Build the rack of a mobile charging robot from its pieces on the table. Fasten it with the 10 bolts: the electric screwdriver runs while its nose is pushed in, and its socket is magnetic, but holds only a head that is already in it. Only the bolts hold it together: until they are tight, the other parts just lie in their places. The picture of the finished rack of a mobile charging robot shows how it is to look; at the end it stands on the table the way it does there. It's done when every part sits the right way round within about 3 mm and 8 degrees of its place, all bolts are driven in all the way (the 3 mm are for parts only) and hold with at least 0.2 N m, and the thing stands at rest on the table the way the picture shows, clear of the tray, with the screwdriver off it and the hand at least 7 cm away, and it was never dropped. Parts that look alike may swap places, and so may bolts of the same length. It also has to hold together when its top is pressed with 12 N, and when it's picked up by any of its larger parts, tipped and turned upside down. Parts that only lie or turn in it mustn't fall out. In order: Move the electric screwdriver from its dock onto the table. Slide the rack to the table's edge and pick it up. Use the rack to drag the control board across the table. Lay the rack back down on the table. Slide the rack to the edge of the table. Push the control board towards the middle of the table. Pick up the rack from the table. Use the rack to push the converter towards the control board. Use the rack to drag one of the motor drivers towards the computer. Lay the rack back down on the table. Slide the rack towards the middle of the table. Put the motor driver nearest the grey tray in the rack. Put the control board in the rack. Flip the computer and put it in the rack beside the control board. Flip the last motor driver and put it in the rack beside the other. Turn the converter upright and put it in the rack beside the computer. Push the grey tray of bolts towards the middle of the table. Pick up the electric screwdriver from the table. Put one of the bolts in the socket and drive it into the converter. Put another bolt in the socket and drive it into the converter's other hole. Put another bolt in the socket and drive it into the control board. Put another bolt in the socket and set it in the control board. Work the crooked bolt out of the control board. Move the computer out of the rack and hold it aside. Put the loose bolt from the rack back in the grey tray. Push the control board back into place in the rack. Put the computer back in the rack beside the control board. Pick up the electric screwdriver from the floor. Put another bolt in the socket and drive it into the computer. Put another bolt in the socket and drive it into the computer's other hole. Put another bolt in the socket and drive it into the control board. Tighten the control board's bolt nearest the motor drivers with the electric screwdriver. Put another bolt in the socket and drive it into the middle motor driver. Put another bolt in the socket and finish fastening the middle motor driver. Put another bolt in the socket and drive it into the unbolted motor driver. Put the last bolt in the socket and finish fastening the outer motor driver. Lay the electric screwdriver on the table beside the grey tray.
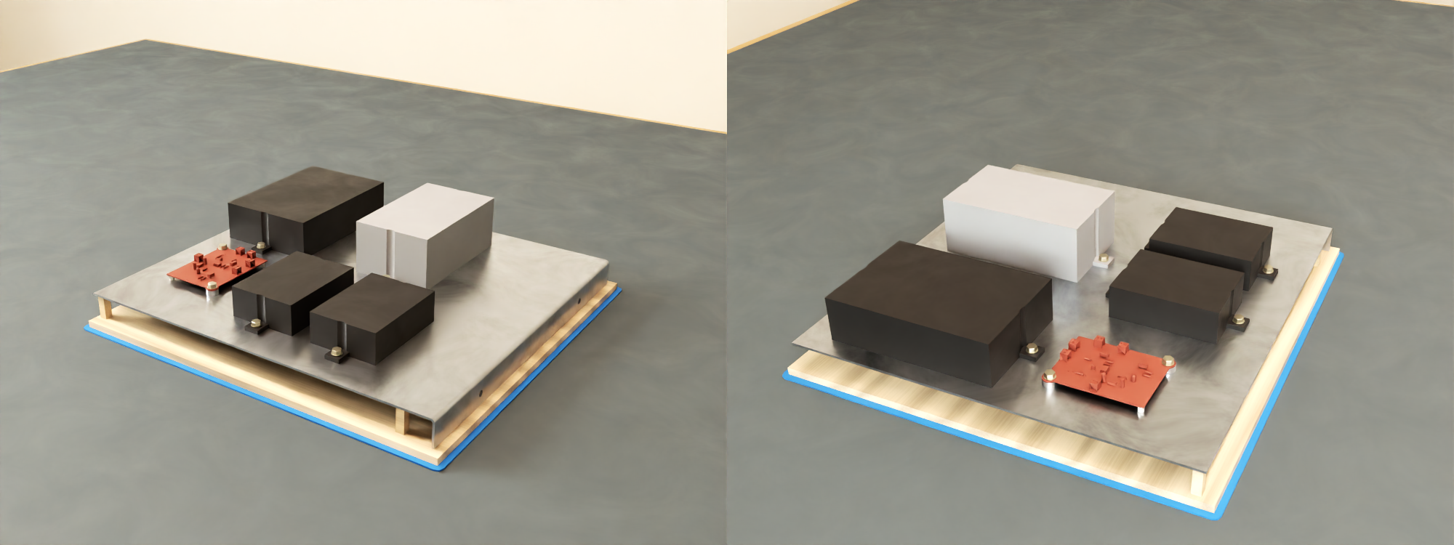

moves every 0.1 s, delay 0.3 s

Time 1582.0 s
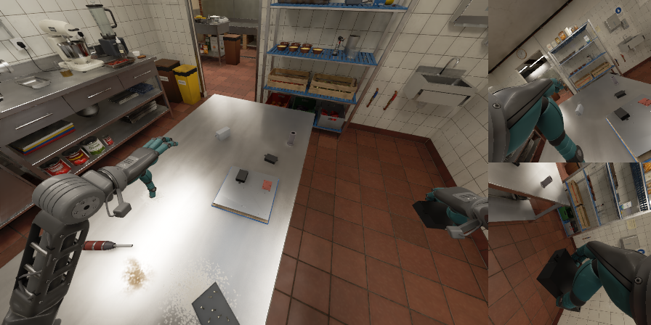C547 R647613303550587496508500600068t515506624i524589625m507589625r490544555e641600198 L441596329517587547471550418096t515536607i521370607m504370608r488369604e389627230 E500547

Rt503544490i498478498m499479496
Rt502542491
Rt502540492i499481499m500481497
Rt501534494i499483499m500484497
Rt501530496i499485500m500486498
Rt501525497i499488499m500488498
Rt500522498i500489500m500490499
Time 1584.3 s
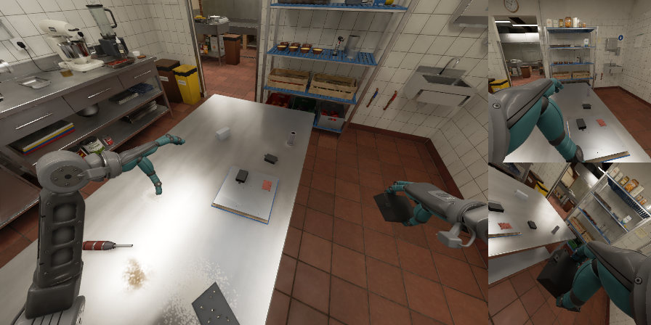C547 R610608306511598518495482598067t515506624i524588625m506588625r490543556e637609200 L450591327563577509481527405096t515536607i521370607m504370608r488369604e397627240 E500547

R459494503507494513500t504550486i498475497e493511504 L506499499488503485500
R459493503507494514500t503547488i498477497m499478495r500500499 L507499498488502486500
R459494503506494514500t503541491i499480498m500480496 L508499498488501487500i500501501r500502502
R459494503506494514500t502533494i499484499m500485497 L509499496486497490500t500496503i500503502m500502501
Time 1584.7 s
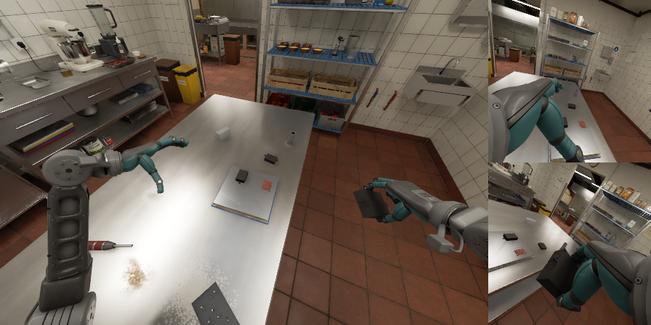C547 R592605307490596527491473596066t515507624i524587625m507588625r490543557e635614203 L453590326579561493481515403096t515536607i521370607m504370608r488369604e401628242 E500547

R459494503506494514500t501524498i500488500m500489499r500501499 L509498494484493493500t500491507i500507504m500504502r500503503
R459494503506494514500t501518499i500492500m500492499 L510498492483491495500t500482511i500511506m500507503
R460494503507495513500t501514499i500494500m500494499 L510498492483491495500t500480511i500512506m500507503r500503502
R460494504507495513500t501513500i500495500m500495500 L509499492484492495500t501474511i500515507m500509504e504505497
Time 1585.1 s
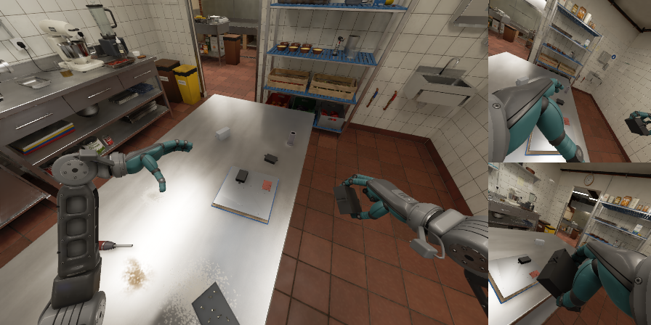C547 R575603308470589533490463592066t515506625i523588625m506588625r490543556e631619205 L456589325589543484482500402096t515536607i521371608m504370608r488371606e405631243 E500547

R460495504506494514500t501522498i499491500m500491499r500499502 L508500491484492495500i500510504m500506503r499503502
R459494503506494514500t502535495i499484499m499484498 L506501491483491495500t501483505i500509504m500505503
R459494503506494514500t504549487i498476497m499477495 L506501491483491495500t500492502i500504502m500503502r500502503
R458494502507494514500t505549487i498475497m499476495 L506501491484492495500t500502499i500500501m500502502
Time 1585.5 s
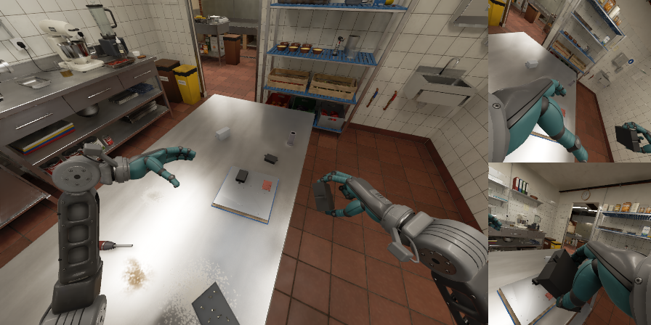C547 R557600310451579538491453588068t515505624i524588625m507588625r490544555e625627209 L460588322594532486493478403096t515513620i521386615m504379612r488374608e406632241 E500547

R459495503507495514500t505547488i499477497m500477495r500500499 L507501491484492495500t499529489i500484494m500493499r500503503
R459495503506495513500t504543491i499479498m500479496 L508502492483491495500t497529489i500486495m500495500
R459495504506494513500t503536494i499482499m500483497 L509501492483491495500t499520492i500492498m500498501r500503502
R459495505506494514500t503527497i499487500m499487499 L510501493484492495500m500501502
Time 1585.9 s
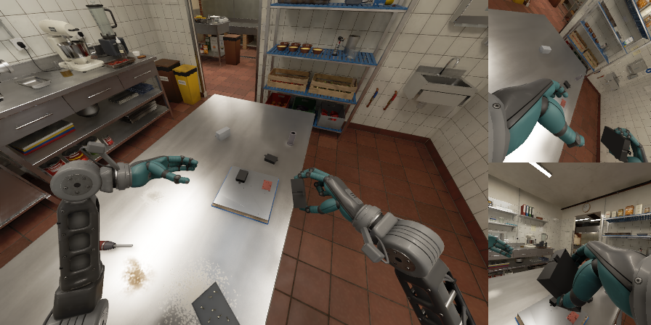C547 R539597311433564538494444583066t514507624i523588625m506588625r490543557e615635213 L463587318597522491502456410094t516498625i521393619m504384616r488376611e406634239 E500547

R459495504507495514500t502520498i499491500m499491499 L512502494486493495500
R461496503506495513500t502515499i500493500m500493499 L520503493492496497500
R464497503505495511500t502513499i500494500m500494499 L529504493497499499500
R473497503504496509500t502520499i500491500m500491499 L535504496
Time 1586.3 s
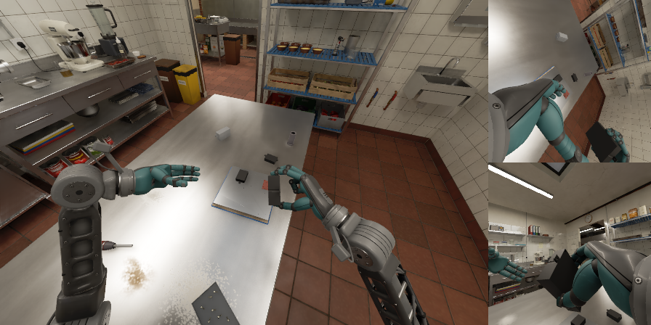C547 R521595312420547537499436577067t515506625i523588625m506588625r490543556e602643216 L467588315599514499509435424096t514526615i521380615m504380616r487379613e408635239 E500547

R482498502503497506500t503531496i499486499m500487498r500500501 L535503500
R489499501502498504500t503543491i499480498m500481496 L530503500
R492499501501499503500t504544491i499479498m500480496 L524502500
Rt504542492i499480499m500481497r500500499 L514502500
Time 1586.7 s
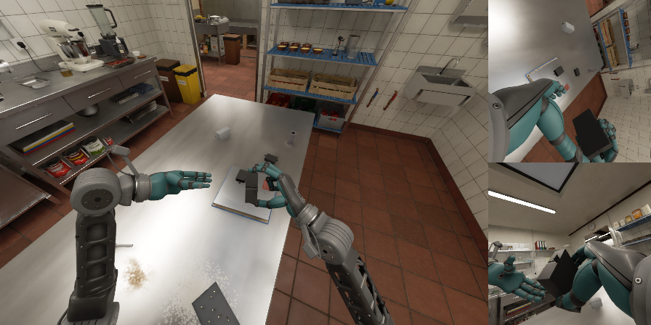C547 R506593313411530535505431572068t515505624i523588625m506588625r490543556e591647219 L478589313599511502509429430096t515526615i521381616m504380617r488380613e412637239 E500547

Rt504539493i499482499m499483497
Rt503534495i499484500m499485498
Rt503529496i499487499m500488498
Rt502525498i499489500m500490499
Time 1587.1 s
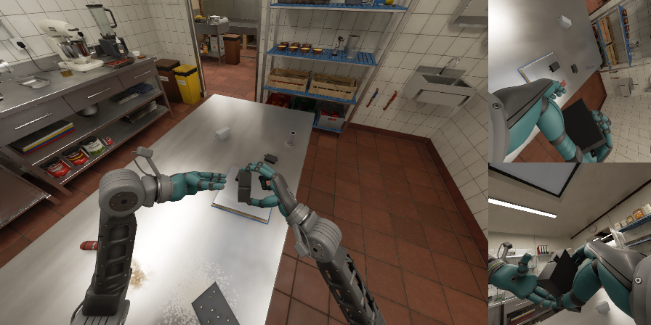C547 R502592313409526533506430571066t515506624i524587625m507587625r490543557e589648220 L488590313599511502509430430096t515526615i521381616m504380617r488380613e416637241 E500547

Rt502524498i499490500
Rt502523498m500491499
Rt503527498i500489500m500489499
Rt503534495i499484499m500485498
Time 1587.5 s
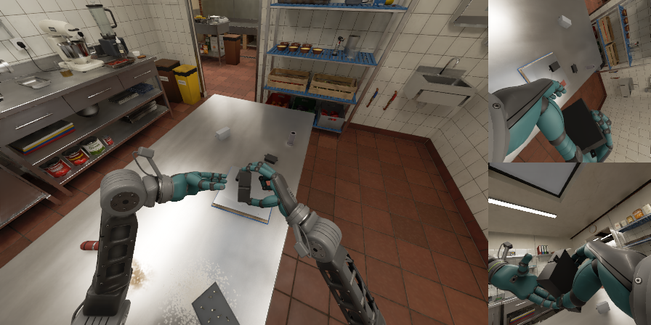C547 R503592313409526533506430571067t515506624i523587625m506588625r490543556e589648220 L488590313599511502509430430096t515526615i521381616m504380617r488380613e416637241 E500547

Rt504540493i499481499m500482497
Rt504544490i499479498m499480496
hold
Rt504543491
Rt504541491i499480498m500481496
Rt503535494i499483499m500484497
Rt503529496i499487499m500487498
Rt502523498i499490500m500490499
Rt502520499i500491500m500492499
Rt502518499i500492500m500493499
Rt502522498i500490500m500491499
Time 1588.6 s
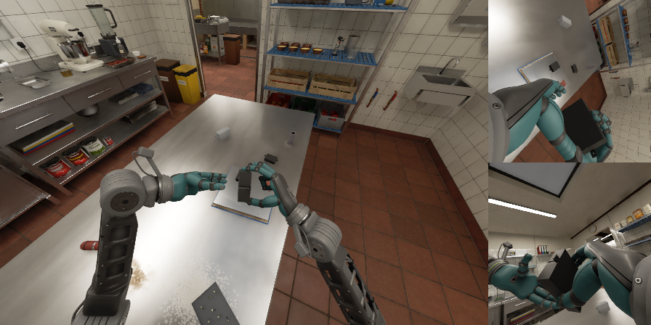C547 R503592313409526533506430571067t515506624i523588625m506588625r490543556e589648219 L488590313599511502509430430096t515526615i521381616m504380617r488380613e416637241 E500547

Rt503533495i499485499m500486497r500500501
Rt503544491i499480498m500481496
Rt504544490i499479498m500480496
Rt504543491r500500499
Rt504541492i498481499m499482497
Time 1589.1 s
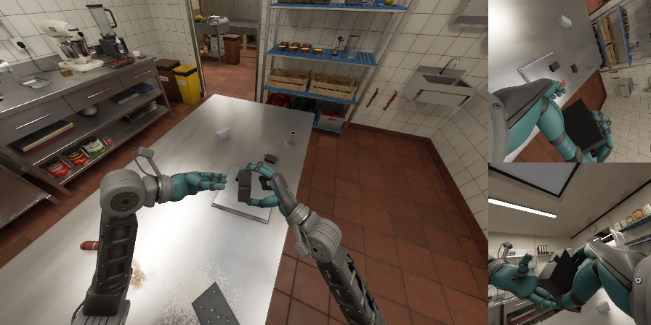C547 R503592313409526533506430571067t515506624i524587625m506587625r490543556e589648219 L488590313599511502509430430096t515526615i521381616m504380617r488380613e416637241 E500547

Rt503534495i499485499m499485498 L503500501t500499500m500501500
Rt502528497i499488500m500488499 L510501501499501500500
Rt502522498i500490500m500491499r500501500 L517501501499502500500i500501501m500501501r500501501
Rt502519499i500492500m500492499 L519502501499503499500
Rt502520499i499491500 L519502501499503499500t500498501i500502501m500501500r500501501
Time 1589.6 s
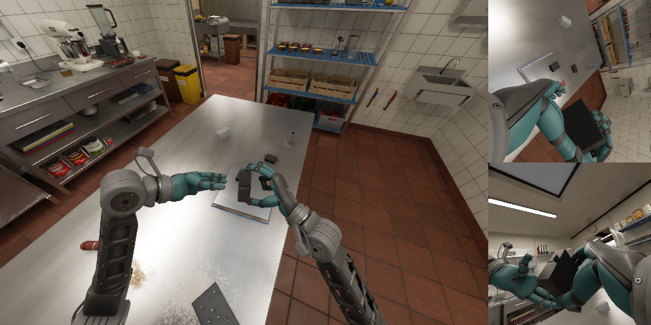C547 R502592313409526533506430571066t515506624i523587625m506587625r490543556e589648219 L488590314599511502509430430096t515526615i521381616m504380617r488380613e416637241 E500547

Rt502527497i499488499m500489498 L518502501t500499500i500501500m500501500
Rt503539493i499482499m500483497r500499501 L514501501499501500500
Rt504546490i499478498m500479496
Rt504545490i499479498m500480496 Lt500501500
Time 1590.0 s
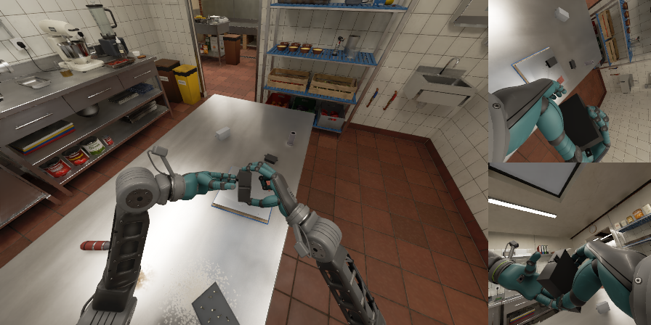C547 R503592313409526533506430571068t515505624i524588625m506588625r490544555e589648219 L495591314599510498506428431096t515525616i521382617m504381618r488381614e420637244 E500547

Rt504543491i499480498m499481496
Rt504540493i499482499m499482497r500501499 Lt500494505i500509507m500510507r500512507
Rt503534495i499484499m499485498 L500500500t500489507i500510507m500511507r500513507
Rt503528497i499488500m500488499 Li500514507m500512506r500514505
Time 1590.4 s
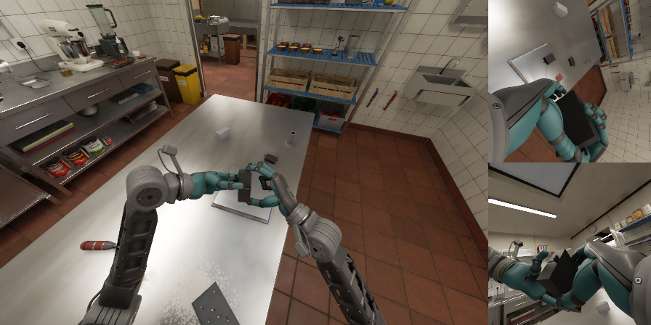C547 R502592313409526533506430571066t515506624i524587625m507587625r490543556e589648219 L499591314599510497505428431096t515524616i521383617m504382618r488381615e422637245 E500547

Rt502523498i499490500m500491499 Lt500490504i500506502m500506502r500506502
Rt501521498i499491500m500492499 Lt500497501m500504501r500501500
Rt501522498i499490500m500491499 Lt500495501i500503501m500501500r500501500
Rt501531496i499486499m500487498r500499501 Lt500480505i500512504m500506501r500503501
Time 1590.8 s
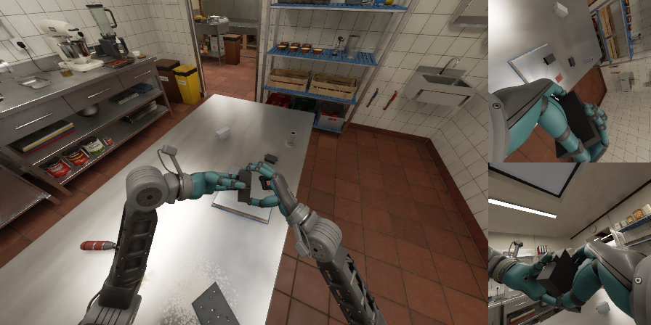C547 R503592313409526533506430571067t516506625i524588625m506588625r490544555e589648219 L499591314599510497505428431096t515516621i521391623m504394625r488394621e422637245 E500547

Rt502539493i499481499m500483497 Lt501461506i500522506m500511501r500506501
Rt502540493m500482497 Lt502446502i499532506m500516501r500509502
Lr500508502
Rt502539493i499482499m499483497r500501499 Lt501447502m500516501r500509502
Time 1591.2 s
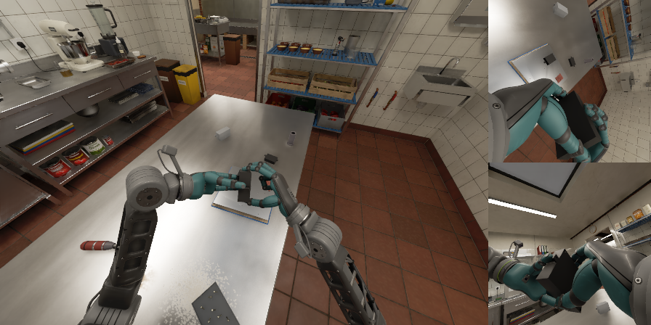C547 R503592313409526533506430571067t516506624i523588625m506588625r490543556e589648219 L499591314599510497505428431096t515514622i521392623m504395625r488395621e422637245 E500547

Rt502537493
Rt502536494i499483499m500484498 Lt501451502i500529505m500515501r501508502
Rt501535494 Lt501448502i500530505m500516501
Rt501532495i499485499m500486498 Lt501447502
Rt501528496i499487499m500488498
Rt501527497i500488499m500489498
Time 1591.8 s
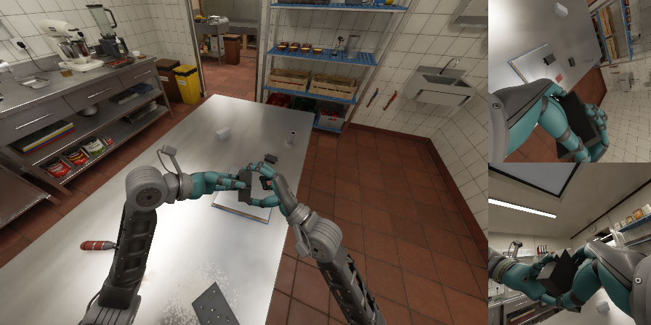C547 R503592313409526533507430571066t516506624i523588625m506588625r490544555e589648219 L498591314599510497505428431096t515513623i521393624m504395625r487395622e422637245 E500547

Rt501525498i500489500
Rt500515499i500493500m500494499
Rt500503500i500499500m500499500 Lt501448502
Rt500498500i500502500m500502500
Rt500497500i500504500m500504500
Rt500492499i500508500m500508500r500499502
Rt500488499i500510500m500511500r500498505
Rt500492500i500506500m500506500r500497506
Rt500497501r500498507
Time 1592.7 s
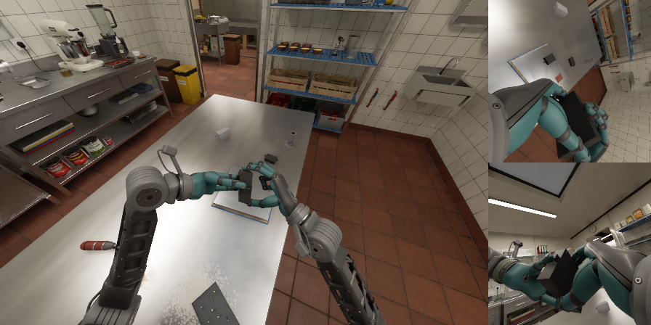C547 R503592313409526533506430571074t515502624i524591625m506591625r490544555e589648219 L499591314599510497505428431096t515513623i521393624m504395625r488395622e422637245 E500547

Rt500502501r500499505 Lt500448502
Rr500500504 Lm501517501
R503500499
R511497496 Lr500508502
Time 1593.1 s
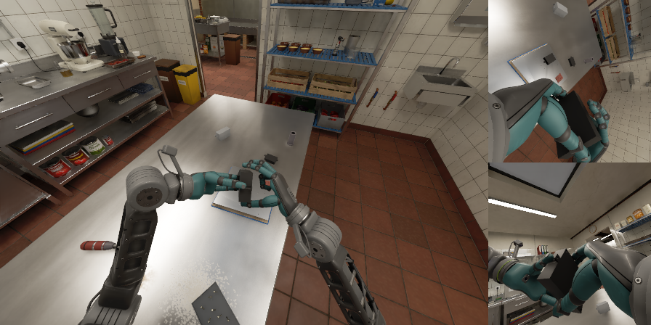C547 R503592313409526533506430571091t515493624i524599625m506599625r490540563e589648220 L499591314599510497505428431096t515513623i521393624m504395625r488395622e422637245 E500547

R521494492
R531493489
R533492488t500496499i500504500m500504500 Lm500517501
R526493490
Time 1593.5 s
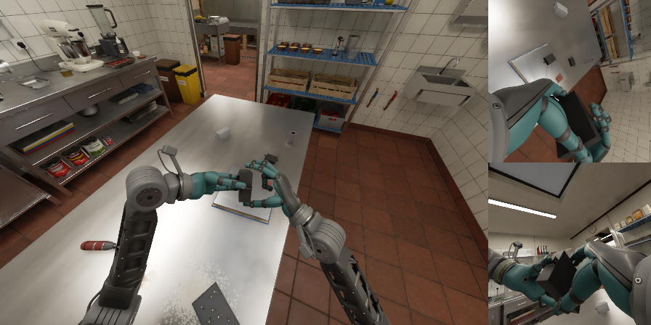C547 R505591312409526533507430571089t515495625i524599625m506599625r490540566e591647219 L499591314599510497505428431096t515513623i521393624m504395625r488395622e422637245 E500547

R517494493t500497500 Lt501449502
hold
R502499499
hold
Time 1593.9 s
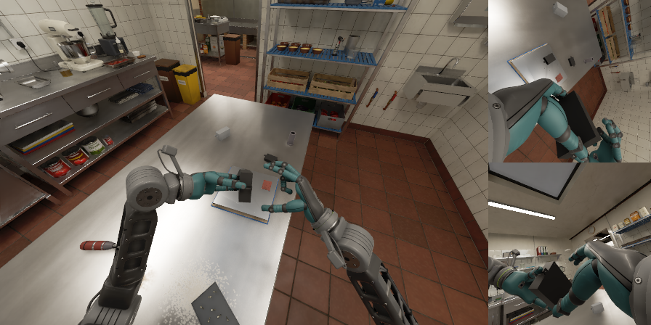C547 R517588308409526533506430571096t515492624i524603625m506602625r490540566e603643214 L499591314599510497505428431096t515513623i521393624m504395625r487395622e422637245 E500547

hold
hold
Lt502449502
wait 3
Li499530505
hold
hold
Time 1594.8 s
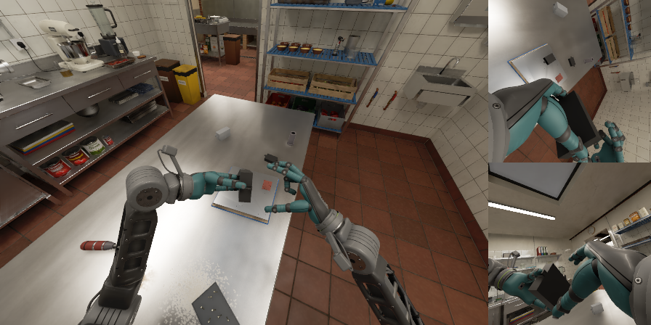C547 R518588307409526533506430571096t515491624i524603625m506602625r490540566e606642213 L499591314599510497505428431096t515513623i521393624m504395625r487395622e422637245 E500547

hold
Lt501449502
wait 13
Lt500449502
hold
hold
hold
hold
Lt501450502
hold
hold
hold
Li500530505
hold
hold
hold
hold
hold
hold
Lt500450502
hold
hold
hold
hold
hold
Lt501450502
hold
hold
hold
hold
hold
hold
hold
hold
Lm500518501 E499501
E487510
E468524
E454534
E459530
hold
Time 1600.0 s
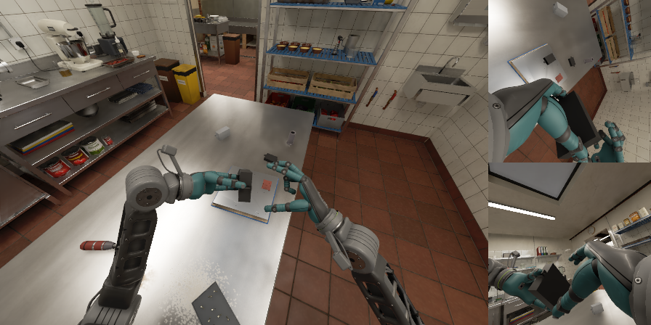C547 R518588307409526533506430571096t515491624i524603625m506602625r490540566e606642213 L498591314599510497505428431096t515513623i520393624m504395625r487395622e422637245 E500548

hold
Lt501451502
hold
hold
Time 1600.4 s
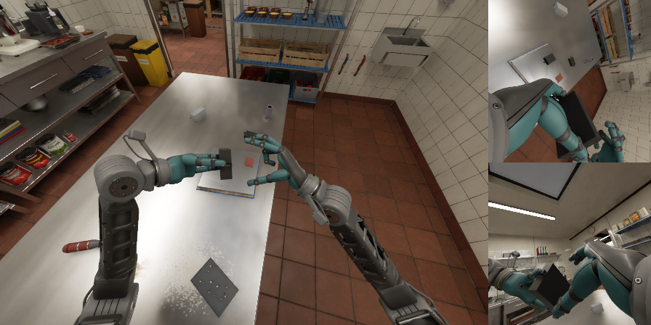C554 R506582311405526520496430571096t515491624i524603625m506602625r490540566e606636230 L486586315599510511515428433096t515513623i520393624m504395625r487395622e419631235 E490554

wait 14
Lm501518501
hold
hold
R501500501500500499500 L501502501501501501500
R503500503501501498500 L502505504502503504500
R506500505501501496500 L503510508503505507500
R508501506500502495500 L505514511505507511500
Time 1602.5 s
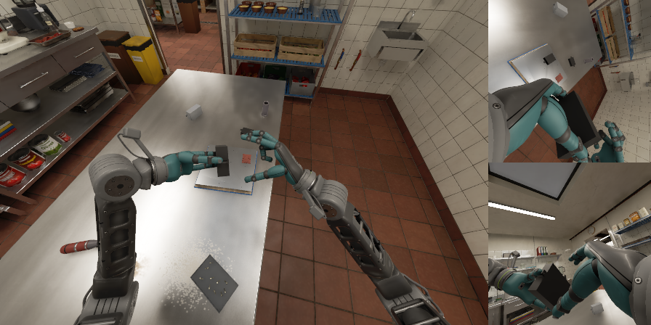C555 R504582312405526518495430571096t515491624i524603625m506602625r490540566e606636233 L484585315599510513517428433096t515513622i521394624m504395625r487395622e419631234 E489555

R510501508500503493500 L506518513506508514500
R511502509501503491500 L507520514507509515500i499529505
R512501510501503490500e509492508 L507520515507510515500
R513501511501503490500 L508520515507510515500
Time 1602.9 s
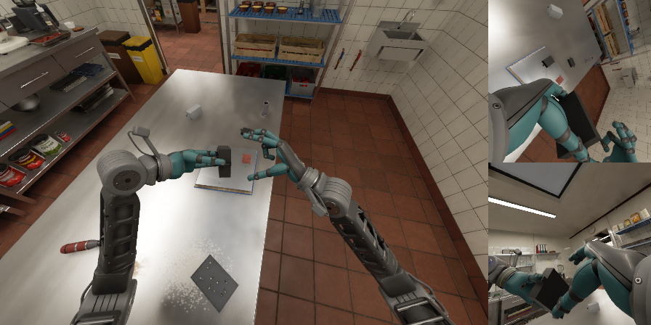C555 R506582313407530520492430571096t515491624i524603625m506603625r490540566e608634234 L485590318598519508519433429096t515513622i521394624m504395625r487395622e418629236 E489555

R513501511501503490500 L508520515507510516500
R513502511501503490500 L507521514506509516500
R513502511501503490500 L508520514506509515500
R513502510500504490500 L508520514507510515500
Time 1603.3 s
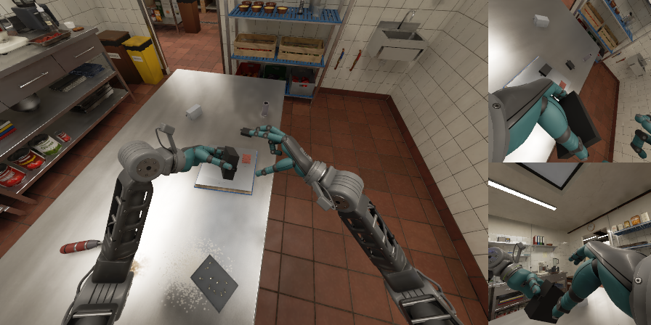C555 R511583317412542524486431571096t515491624i524603625m506603625r490540566e611631237 L488599323592539497521445420096t515513622i520394624m504395625r487395622e417624240 E489555

R513502510500504490500 L508520514507510516500m500518501
R512501511501503490500 L508520513507509516500
R513502512501503490500 L509520513507509515500
R513501511501503490500 L510521513507509515500
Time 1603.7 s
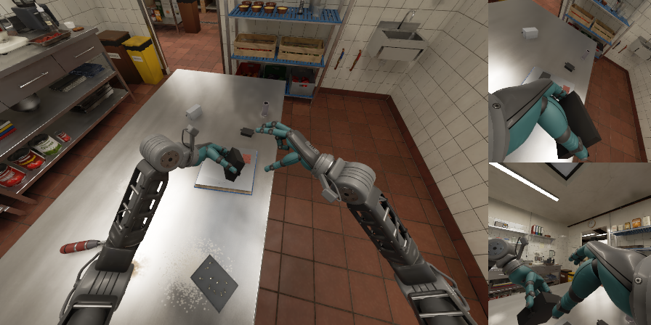C555 R517585322421554528480432571096t515491624i524603625m506603625r490540566e616626240 L491608328580559490520457412096t515513622i520394624m504396625r487395622e417620246 E489555

R513502511501504490500 L509521513507510515500i500529505
R513501511501504490500 L509521513507510515500
R513502511501503490500 L508521514507509516500
R512502510501503490500 L509520513507509516500
